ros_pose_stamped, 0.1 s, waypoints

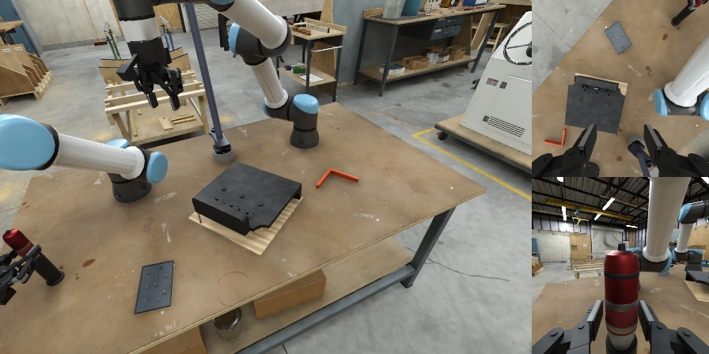R 400 -667 146, -87 50 0, 50 87 0, 48. L 359 -202 460, 0 1 -100, -70 -71 0, 62. Camera 1076 -218 724, -72 29 -63, 41 91 -5
right_pose: {position: {x: 0.3995, y: -0.6669, z: 0.1465}, orientation: {x: -0.182, y: -0.682, z: -0.183, w: 0.684}}
right_gripper: {position: 0.0484}
left_pose: {position: {x: 0.3590, y: -0.2020, z: 0.4603}, orientation: {x: -0.925, y: 0.381, z: 0.004, w: 0.003}}
left_gripper: {position: 0.0623}

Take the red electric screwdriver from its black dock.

right_pose: {position: {x: 0.4005, y: -0.6670, z: 0.1465}, orientation: {x: -0.186, y: -0.686, z: -0.178, w: 0.680}}
right_gripper: {position: 0.0221}
left_pose: {position: {x: 0.3590, y: -0.2021, z: 0.4603}, orientation: {x: -0.925, y: 0.381, z: 0.004, w: 0.003}}
